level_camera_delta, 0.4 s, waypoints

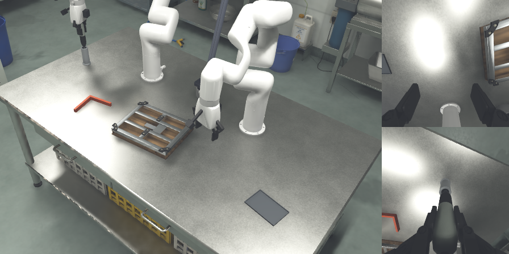R -559 1014 1945, -1 100 0, 33 1 95, 31. L 100 1039 1168, 0 100 0, -65 0 76, 89. Camera 1989, 2 66 75, 100 -3 0

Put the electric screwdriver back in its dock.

R500516499500500501469 L500500500
